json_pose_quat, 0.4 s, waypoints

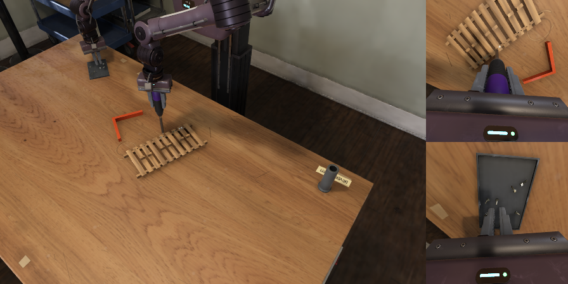R 259 -557 36, -3 -6 -100, 92 -40 -1, 8. L 420 44 192, 1 0 -100, 51 -86 0, 31. Base. Camera 994 727 964, -53 -40 -75, -61 79 1
{"right": {"position": [0.259, -0.557, 0.036], "rotation": [0.017, 0.835, 0.549, -0.031], "gripper": 0.008}, "left": {"position": [0.420, 0.044, 0.192], "rotation": [0.001, -0.965, -0.262, -0.003], "gripper": 0.031}, "base": [0.000, 0.000, 0.000]}

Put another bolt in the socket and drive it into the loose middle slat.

{"right": {"position": [0.261, -0.554, 0.020], "rotation": [0.022, 0.830, 0.557, -0.031], "gripper": 0.009}, "left": {"position": [0.421, 0.044, 0.181], "rotation": [0.001, -0.965, -0.263, -0.003], "gripper": 0.000}}
